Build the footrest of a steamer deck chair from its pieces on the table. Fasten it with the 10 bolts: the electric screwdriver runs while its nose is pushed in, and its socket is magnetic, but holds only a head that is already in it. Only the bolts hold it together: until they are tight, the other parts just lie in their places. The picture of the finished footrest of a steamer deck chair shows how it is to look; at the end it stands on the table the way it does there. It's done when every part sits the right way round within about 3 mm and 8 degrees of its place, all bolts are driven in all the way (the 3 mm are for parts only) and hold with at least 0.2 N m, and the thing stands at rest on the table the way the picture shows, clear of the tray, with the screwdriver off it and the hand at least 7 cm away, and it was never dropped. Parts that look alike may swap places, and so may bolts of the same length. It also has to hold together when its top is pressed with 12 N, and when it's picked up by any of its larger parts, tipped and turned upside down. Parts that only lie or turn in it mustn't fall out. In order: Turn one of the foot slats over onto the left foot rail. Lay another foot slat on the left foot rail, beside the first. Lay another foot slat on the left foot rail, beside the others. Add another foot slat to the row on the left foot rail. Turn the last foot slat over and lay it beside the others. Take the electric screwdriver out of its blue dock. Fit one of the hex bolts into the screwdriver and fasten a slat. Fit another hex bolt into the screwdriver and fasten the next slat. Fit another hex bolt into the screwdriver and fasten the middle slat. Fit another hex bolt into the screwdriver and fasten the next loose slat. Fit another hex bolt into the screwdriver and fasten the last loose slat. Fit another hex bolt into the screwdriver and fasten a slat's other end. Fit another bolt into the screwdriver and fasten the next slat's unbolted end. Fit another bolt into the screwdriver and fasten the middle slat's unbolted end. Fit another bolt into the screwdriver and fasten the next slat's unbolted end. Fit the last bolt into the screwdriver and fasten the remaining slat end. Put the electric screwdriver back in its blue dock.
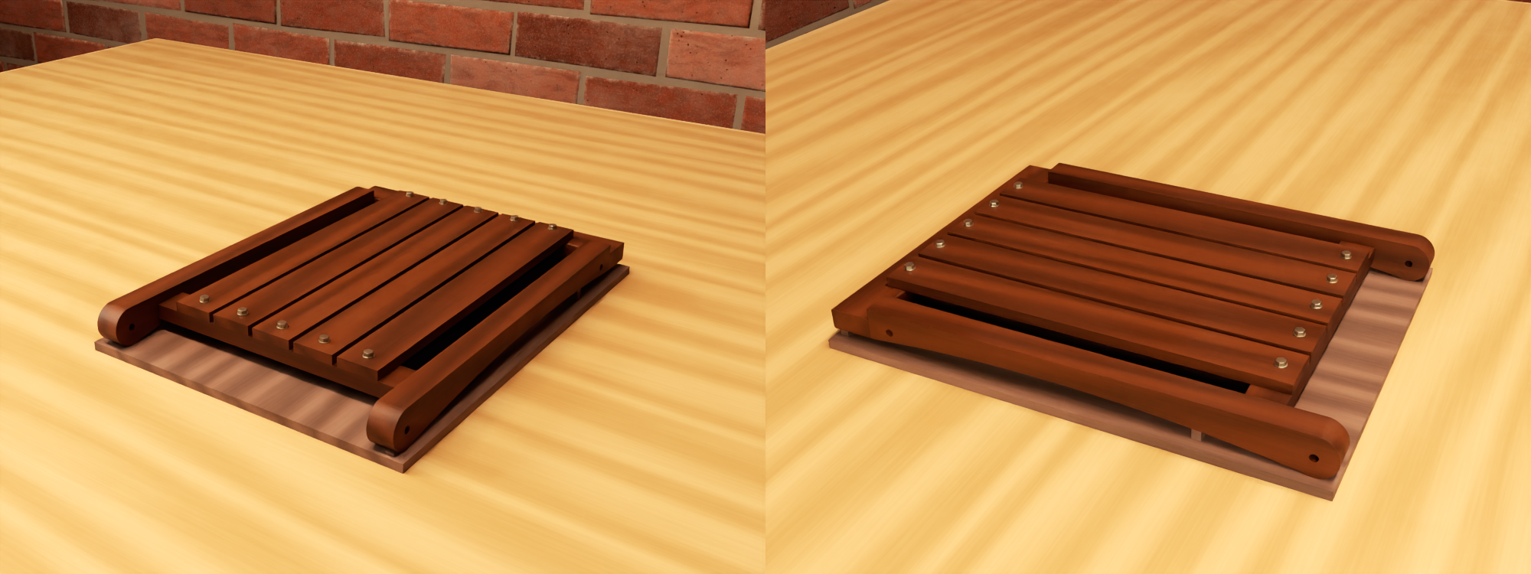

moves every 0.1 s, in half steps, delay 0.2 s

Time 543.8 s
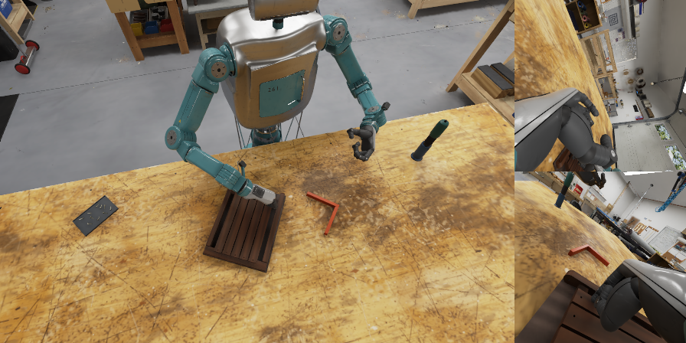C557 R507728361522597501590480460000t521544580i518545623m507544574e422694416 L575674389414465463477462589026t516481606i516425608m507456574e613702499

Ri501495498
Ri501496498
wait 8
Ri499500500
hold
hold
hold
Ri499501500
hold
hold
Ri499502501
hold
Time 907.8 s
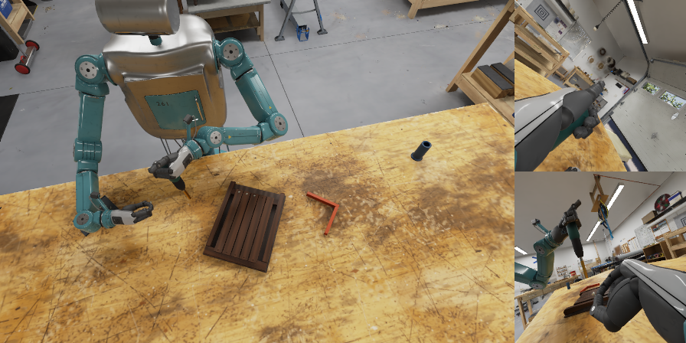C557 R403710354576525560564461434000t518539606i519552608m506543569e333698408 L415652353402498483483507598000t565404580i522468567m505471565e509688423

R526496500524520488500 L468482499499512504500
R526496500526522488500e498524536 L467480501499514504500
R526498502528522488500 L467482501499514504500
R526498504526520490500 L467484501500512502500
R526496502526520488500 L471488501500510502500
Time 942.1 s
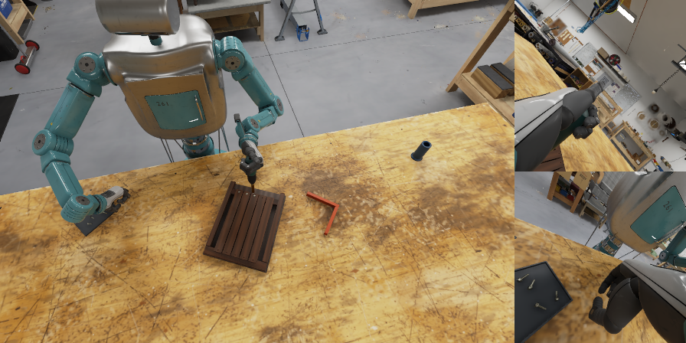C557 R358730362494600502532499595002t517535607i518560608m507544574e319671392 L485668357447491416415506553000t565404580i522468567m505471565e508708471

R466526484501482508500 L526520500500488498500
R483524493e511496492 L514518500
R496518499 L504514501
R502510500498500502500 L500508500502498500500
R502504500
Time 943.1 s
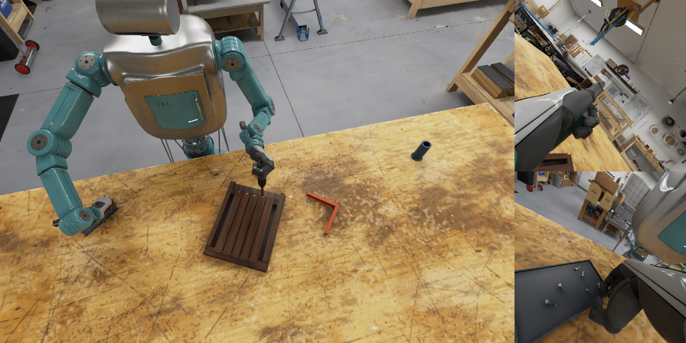C557 R348737357486599502516500599002t517535607i518560608m507544574e323668389 L493673357456490411410506544000t565404580i522468567m505472565e503711475

hold
hold
hold
hold
hold
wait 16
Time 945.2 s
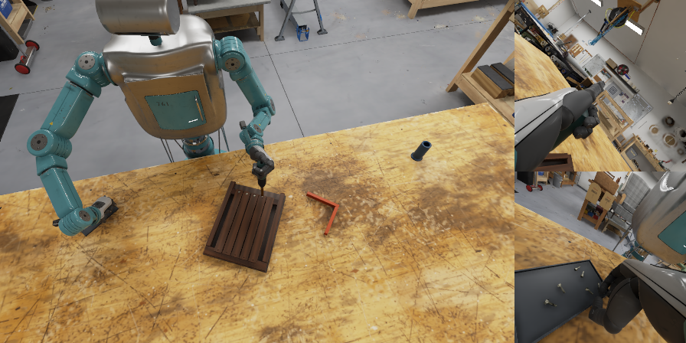C557 R348737357486599502516500599002t517535607i518560608m507544574e323668389 L493673357456490411410506544000t565404580i522468567m505472565e503711474

hold
hold
hold
hold
hold
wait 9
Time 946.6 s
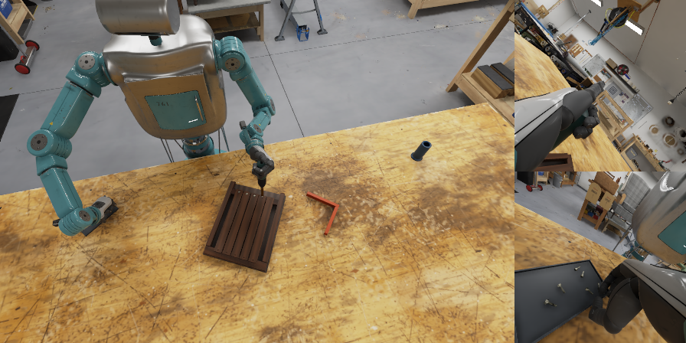C557 R348737357486599502516500599002t517535607i518560608m507544574e323668389 L493673357456490411410506544000t565404580i522468567m505472565e503711474

hold
hold
hold
hold
hold
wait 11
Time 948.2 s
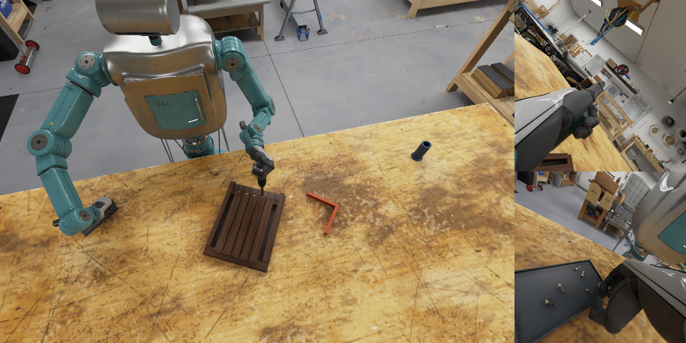C557 R348737357486599502516500599002t517535607i518560608m507544574e323668389 L493673357456490411410506544000t565404580i522468567m505472565e503711474

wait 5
L500500500
L502502500
L502506500
L500506502
L500504502
L500502500
L500504500
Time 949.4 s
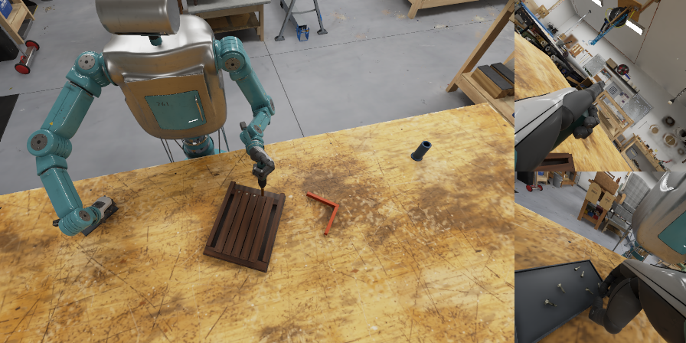C557 R348737357486599502516500599002t517535607i518560608m507544574e323668389 L493675357456490411410506544000t565404580i522468567m505472565e502711475

L500506500
L500506500
L500508500
hold
hold
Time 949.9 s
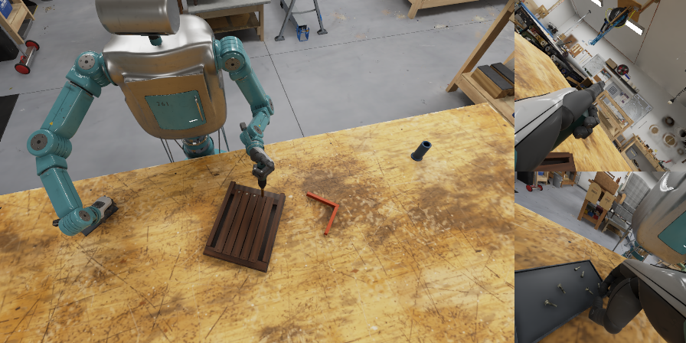C557 R348737357486599502516500599002t517535607i518560608m507544574e323668389 L493676357456490411410506544000t565405580i522468567m505472565e501711476

hold
hold
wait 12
L500502500
L500498500
L500496500
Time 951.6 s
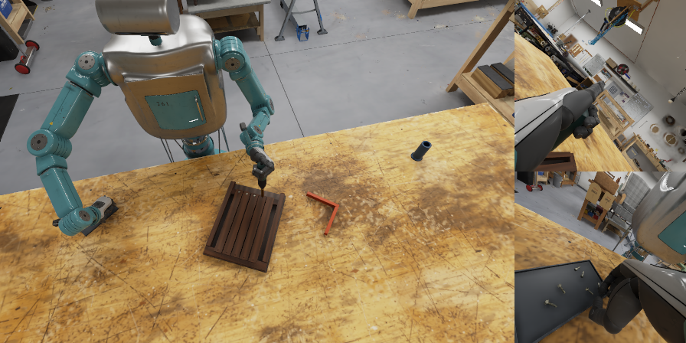C557 R348737357486599502516500599002t517535607i518560608m507544574e323668389 L493676357456491411410506544000t565405580i522468567m505472565e502711476

L500492500
L500490500
hold
L500496500
hold
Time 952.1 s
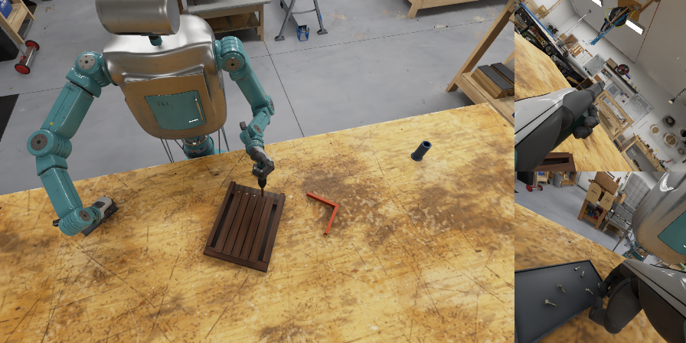C557 R348737357486599502516500599002t517535607i518560608m507544574e323668389 L493675357456490411410506544000t565404580i522468567m505472565e502711475

hold
hold
hold
hold
hold
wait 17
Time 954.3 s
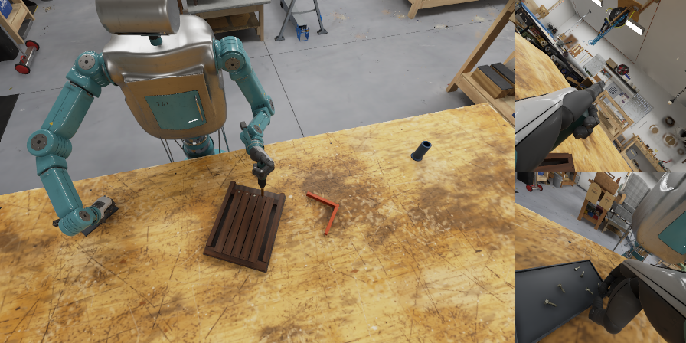C557 R348737357486599502516500599002t517535607i518560608m507544574e323668389 L493674357456490411410506544000t565404580i522468567m505472565e502711475

hold
hold
hold
hold
hold
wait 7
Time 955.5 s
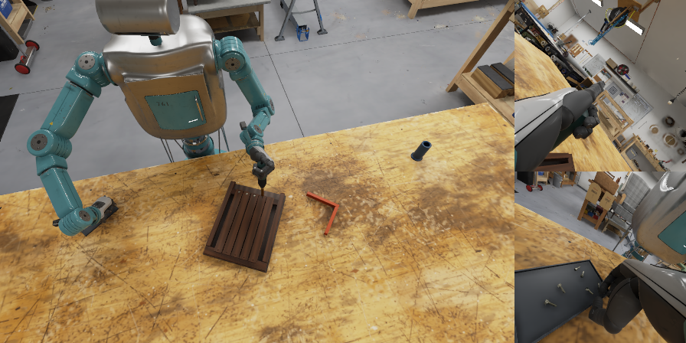C557 R348737357486599502516500599002t517535607i518560608m507544574e323668389 L493674357456490411410506544000t565404580i522468567m505472565e502711475

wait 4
L498498500
hold
L498500500
hold
L500502500
L500504500
L500506500e504498503
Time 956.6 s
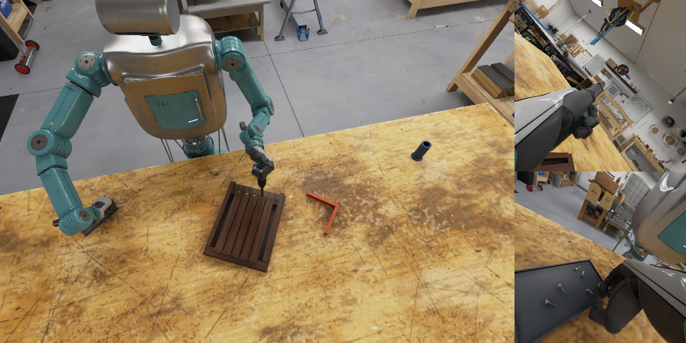C557 R348737357486599502516500599002t517535607i518560608m507544574e323668389 L493674357456490411410506544000t565404580i522468567m505472565e501711475

L500506500
L500506500
hold
hold
hold
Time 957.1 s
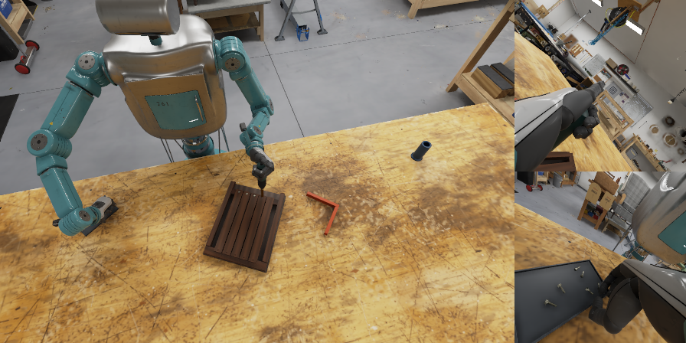C557 R348737357486599502516500599002t517535607i518560608m507544574e323668389 L493676357456490411410506544000t565404580i522468567m505472565e501712476

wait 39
L500502500
L500506500
L500510500
L500512500
L500514500
L500516500
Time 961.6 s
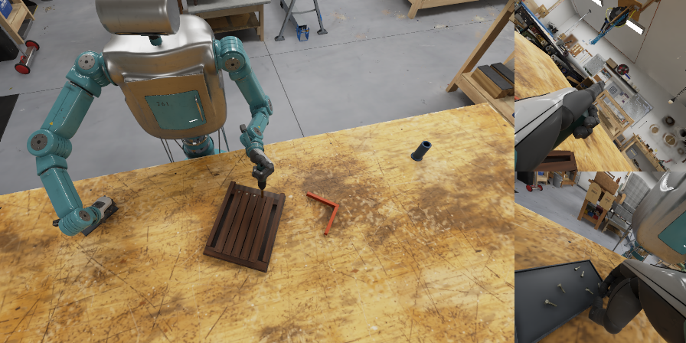C557 R348737357486599502516500599002t517535607i518560608m507544574e323668389 L493678357456490411410506544000t565405580i522468567m505472565e500712476

hold
hold
hold
hold
hold
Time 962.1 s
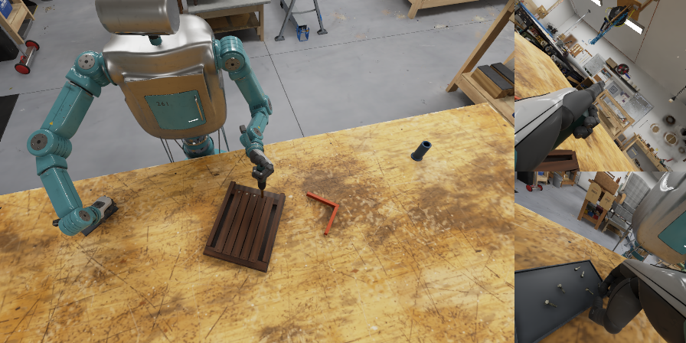C557 R348737357486599502516500599002t517535607i518560608m507544574e323668389 L492679357456491411410507544000t565405580i522468567m505472565e500712477

L502510498e447516501
R498500500
R493502503500502500500
R491502505500504500500 L502510500
R491500505500504500500 L502512500
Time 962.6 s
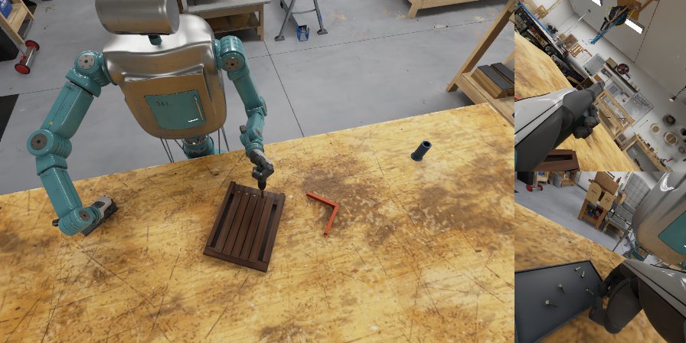C557 R347737357486599502516500599002t517535607i518560608m507544574e323668389 L492679357456492411410507544000t565405580i522468567m505472565e494714477

R489502504500504500500
R491502505500504500500
R493504503
R498508502 L500512498
R500510500
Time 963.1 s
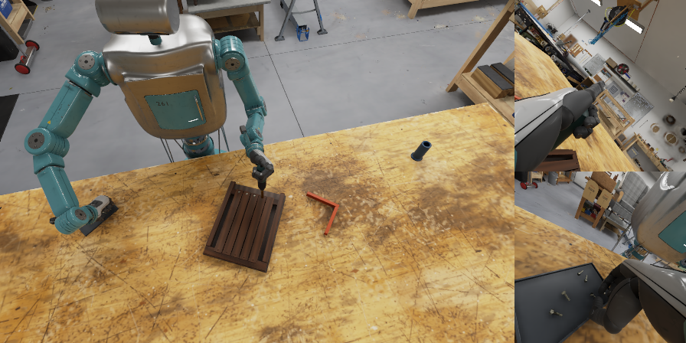C557 R345737359486599502519500598002t517535607i518560608m507544574e320668390 L492679357456492411410507544000t565405580i522468567m505472565e494714477

R502508500
R500504498
R500502498
L502510498
hold
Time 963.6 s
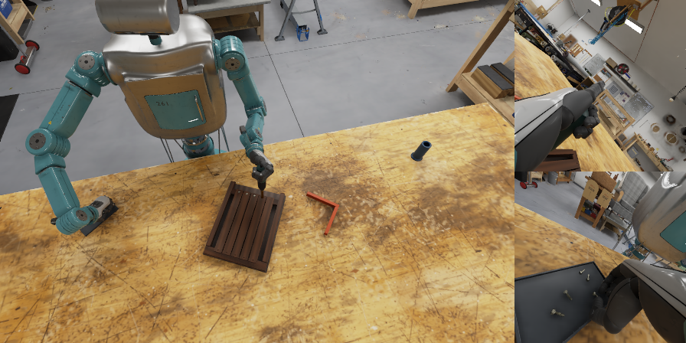C557 R345739359486599502519500598002t517535607i518560608m507544574e321668390 L492679357456492411410507544000t565405580i522468567m505472565e494714477

L502512498
hold
hold
R500502500
hold
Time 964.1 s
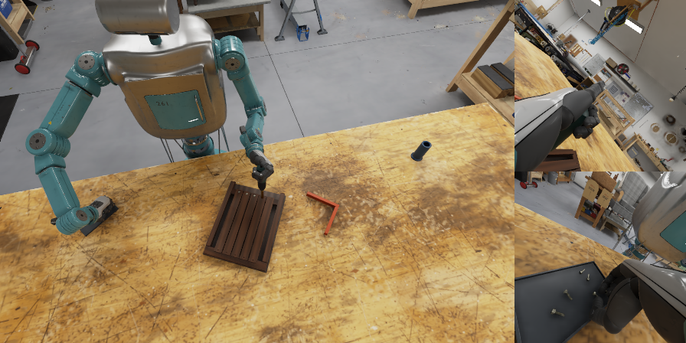C557 R345739359486599502519500598002t517535607i518560608m507544574e321668390 L492680357456492411410507544000t565405580i522468567m505472565e493714477

R500504500t500504500i500495500
Ri501495500
R502502498i501495500
Rt500502500i501495500
L502512498
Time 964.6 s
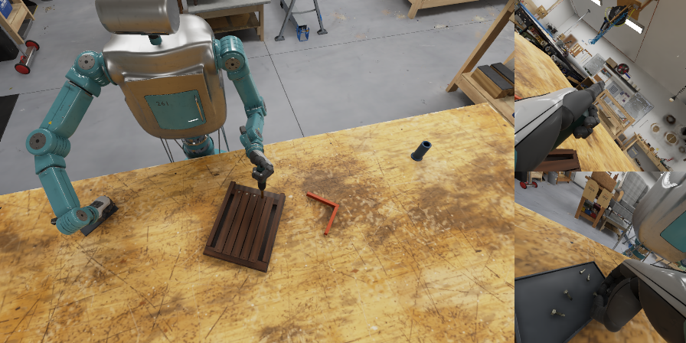C557 R345739359486599502519500598000t518538606i519555608m507544574e321669390 L492680357456492411410507544000t565405580i522468567m505472565e493714477

R500502500t500503500
Rt500500499i500499499
Rt500501498i500498498m500500497
hold
Rt500502499i500497499m500500497
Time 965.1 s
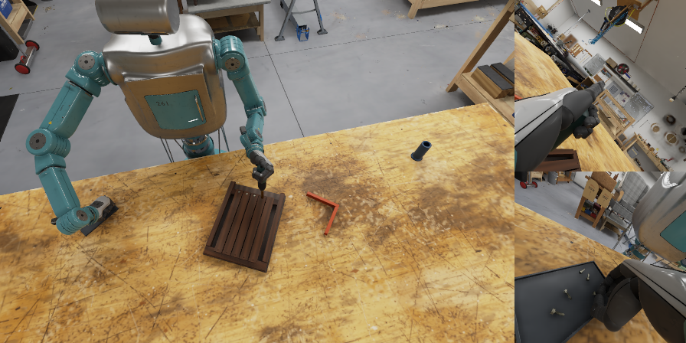C557 R345739359486599502519500598000t518539606i519552608m507544573e321669390 L492680357456492411410507544000t565405580i522468567m505472565e493714477

Rm500500497
Rm500500497
R500496498m500500497 L500512500
R500488498i500498499
R500480498t500502500
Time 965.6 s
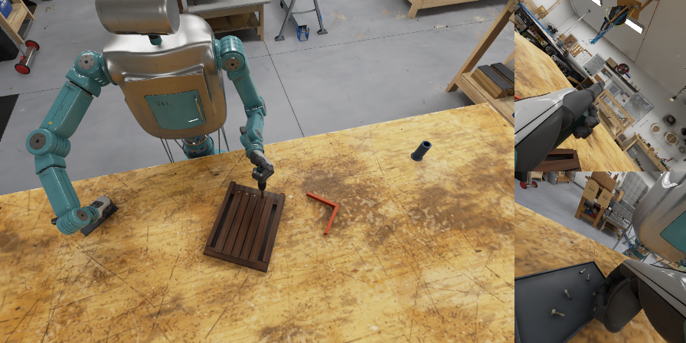C557 R345739359486599502519500598000t517539606i519551608m507544568e321669390 L492680357456492411410507544000t565405580i522468567m505472565e493714477

R502478500i500499499
R502484500t500501500m500500501
hold
hold
hold
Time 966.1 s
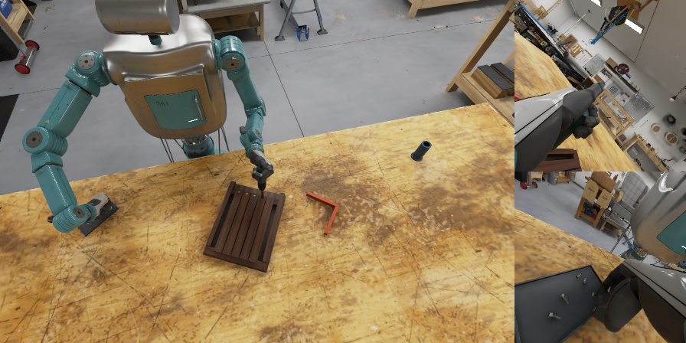C557 R345735359486599502519500598000t517539606i519552608m507544568e319667391 L492680357456492411410507544000t565405580i522467568m505471564e493714477

Rm500500501
L502510498
L502504498
L500496498
L480500499500500490500
L454508496500500476500
L440516494501500468500
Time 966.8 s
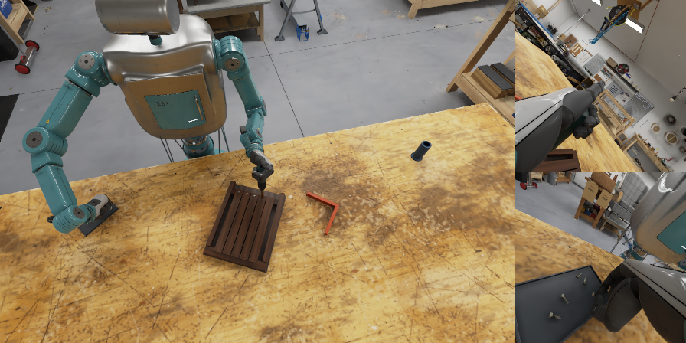C557 R345735359486599502519500598000t517539606i519552608m507544569e319667391 L491679357455493411411509544000t565405580i522467568m505471564e493714476

L438522494502500464500
L438528494502502464500
L440530494504502464500
L458516495502500476500e482502499
L480498499
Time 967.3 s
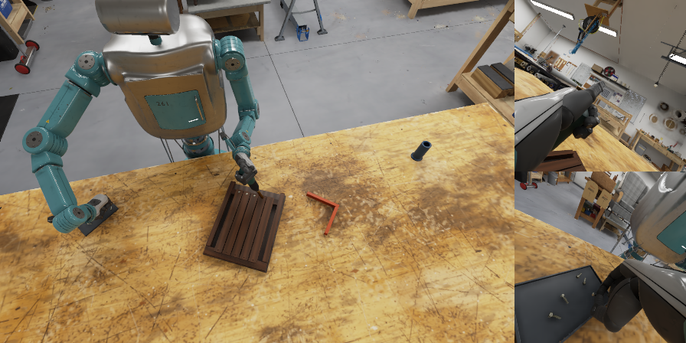C557 R345735359486599502519500598000t517539606i519552608m507544569e319667391 L475685356456509411418536545000t565405580i522467568m505471564e484716476

L494490501
hold
L498498500
hold
hold
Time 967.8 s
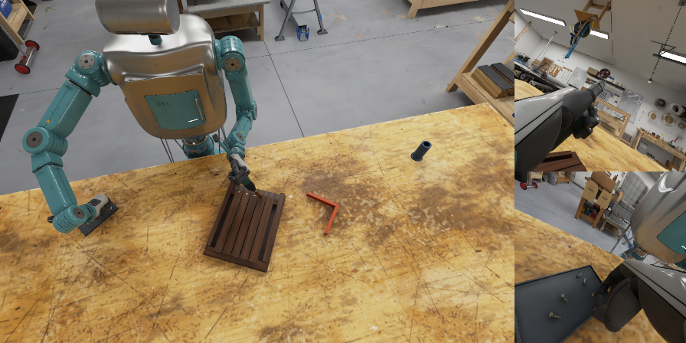C557 R345735359486599502519500598000t517539606i519552608m507544569e319667391 L472685355456510411419539544000t565405580i522467568m505471564e483716476

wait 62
R500496500 L498492500
R500492500 L494484501
R500488500498496500500 L488476498502502498500
R504484501494494501500 L480470497502504498500e528498476
R508482499489488502500 L475468494502506500500e529496470
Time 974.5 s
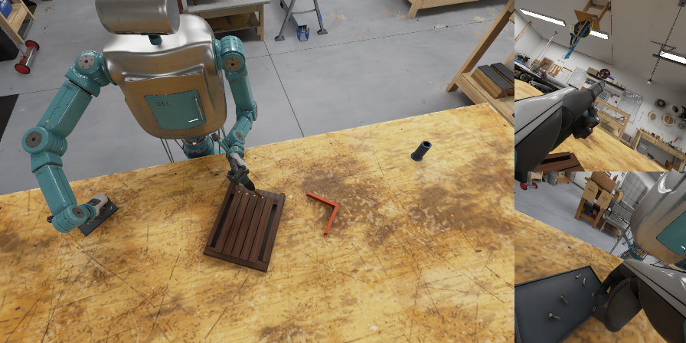C557 R345734359486599502518501598000t517539606i519552608m507544569e319666391 L471682355455510411420539545000t565405580i522467568m505472564e484716474

R511482496486484502500 L471472491504508503500
R511486496483480503500 L469476489504510503500e520496467
R513490496481476505500 L468480487503510505500e516496466
R517492495479472505500 L466480486503510505500
R517492493477472504500 L466482486503512505500
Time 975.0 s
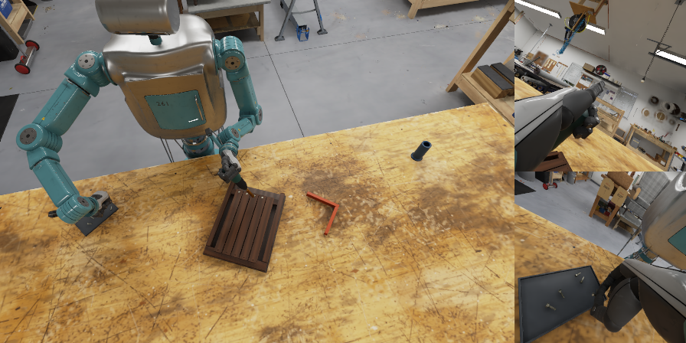C557 R347730357484598486502515599000t517539606i519552608m507544569e316664391 L463675353449510415422536551000t565405580i522467568m505472564e489715466

R515494494477474504500 L468482487503512505500
R515494494477474504500 L468482487503512505500e511494467
R515494494477472504500 L465482488503512505500
R517494495475472504500 L465482488503512505500e507494467
R519494495475474504500 L468482487503512505500
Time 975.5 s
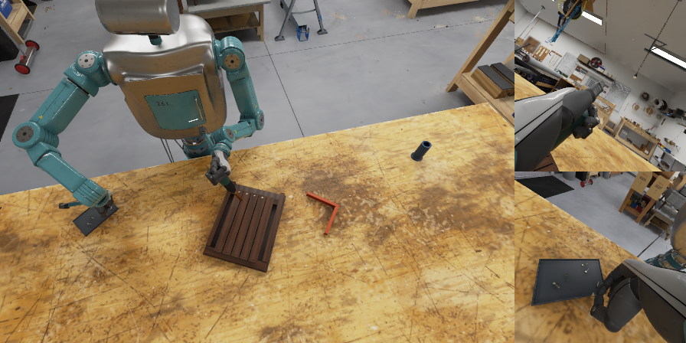C557 R352728354486591462477535591000t517539606i519552608m507544569e314662392 L454670349440509421426530560000t565405580i522467568m505471564e490714457

R519494495475476504500 L466482486503512505500
R519494493475476504500 L466482486503510505500e502492466
R517494493473476504500 L465482488501512504500
R519494493473474504500 L468482487501512504500e510486465
R521496495473474504500 L468482487504512503500e510486463
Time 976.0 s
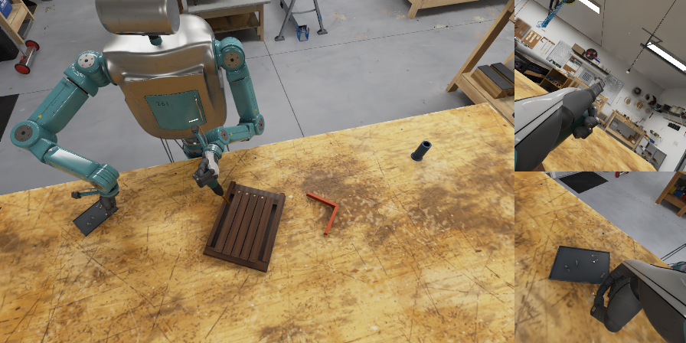C557 R357726352495579439456553572000t517539606i519552608m507544569e313661393 L444666346431506428431525568000t565405580i522467568m505471564e490712449

R521496493473476504500 L468482487504510503500e504486464
R521496493473476504500 L466482486503510505500
R523494494473476504500 L466482486503512505500
R525494494473478506500 L465482488503512505500e506484464
R528494492473478506500 L465482488503512505500e514478462
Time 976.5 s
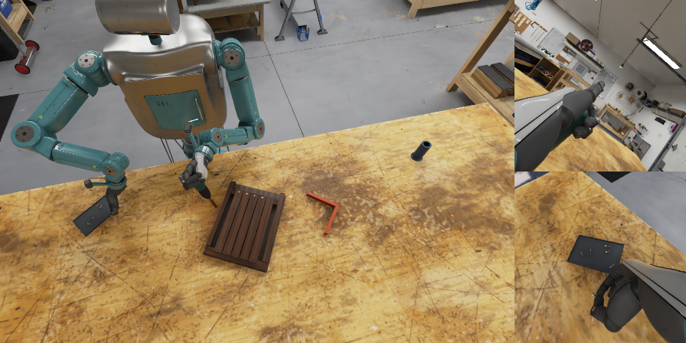C557 R363724349508561421440566545000t517539606i519552608m507544569e312662393 L435661343424504435437520575000t565405580i522467568m505471564e489709440

R528494492473478504500 L466482486503510505500e510478463
R528494492471478503500 L466482486503510505500
R528496492471478505500 L466482486503512505500
R530496491471478505500 L466482484503512505500
R532494491471480505500 L466482486501512504500
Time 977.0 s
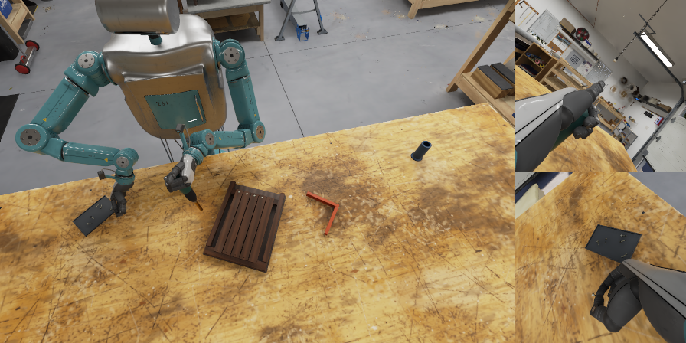C557 R371721346522540411430570514000t517539606i519552608m507544569e315665393 L425657339417501444444515582000t565405580i522467568m505471564e489704431

R532494491471480505500 L466484486501512504500e495484471
R534492491470480507500 L468484487503512505500
R538492490468482507500e528510488 L466482486503510505500
R540492490468482507500 L466482486501510504500
R540492488470482507500 L466484486501512504500
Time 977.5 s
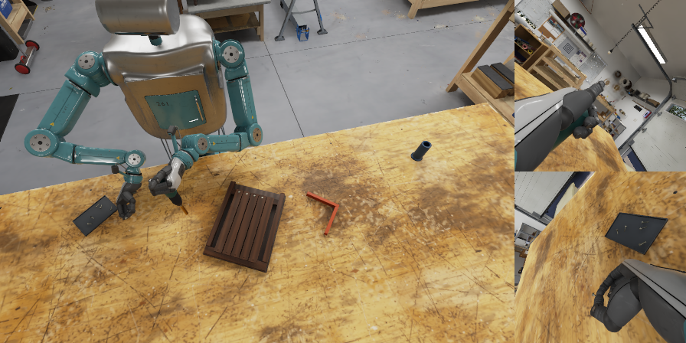C557 R381719344537517409426565482000t517539606i519552608m507544569e320668391 L416652336412497453453511587000t565405580i522468568m505471564e486700424

R542492491470482509500 L466482486504512503500
R544492491470482509500 L468482487504510503500e492478472
R546492489470484511500 L467484489503510505500
R548490490470484511500 L471490489501510504500
R552490490470486511500 L479496492502508502500
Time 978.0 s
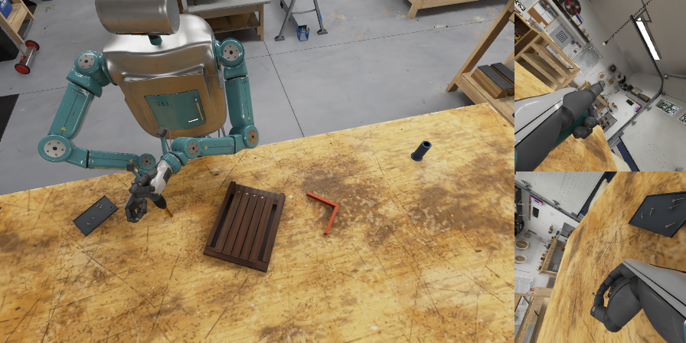C557 R393716341551496414426550454000t517539606i519552608m507544569e330672388 L406648333408493462461507592000t565405580i522468568m505472564e482695417

R554488491469486513500 L488502496
R557486489471486516500 L494502499
R559486489473488518500e540518501 L498502500
R559486489473488518500
R554484493475490516500 L500500500
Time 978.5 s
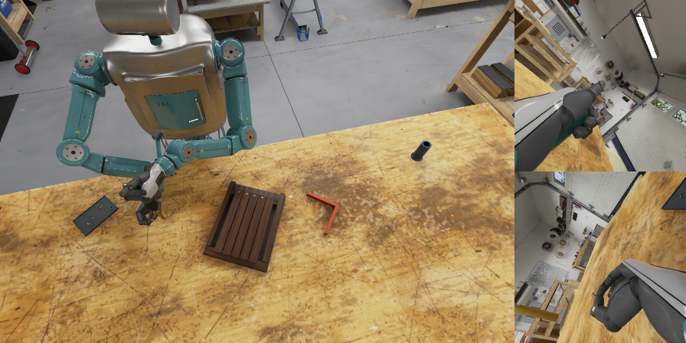C557 R409712338563482425429524434000t517539606i519552608m507544569e342676386 L403648331407492465465506593000t565405580i522468568m505472564e481694416

R548480494479492515500
R537480494484494512500
R525484496489496508500
R512488498
R506490499498498502500 L500498500
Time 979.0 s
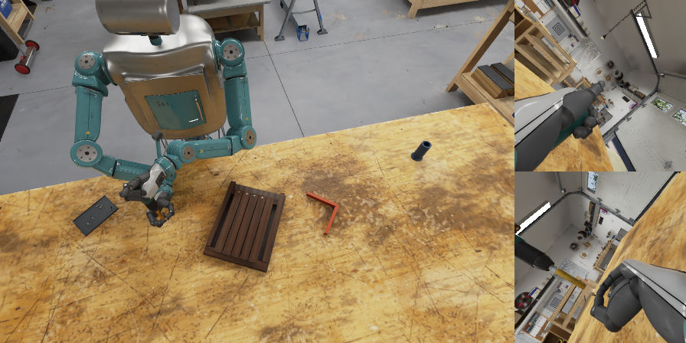C557 R420707337571478433432503427000t517539606i519552608m507544569e351676386 L403648331407492465464506593000t565405580i522468568m505472564e480694416

R502492500
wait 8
R500500500
hold
hold
hold
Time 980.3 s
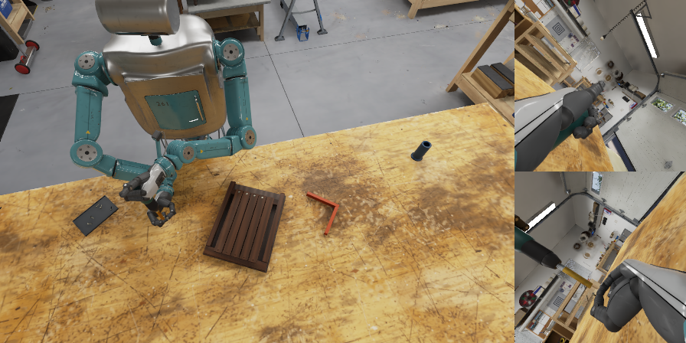C557 R421706336571477434432502427000t517539606i519552608m507544569e351675385 L403648331407492465464506593000t565405580i522468568m505472564e480694416

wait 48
Rt500502499i500498499
R494498497500496500500t501503498i501496498
R491496494500490500500m500500499
R487494492500488500500
R489494492500490500500t500504498m500500498
R493496495500494500500i500496498m500500497
R498498500t500505497
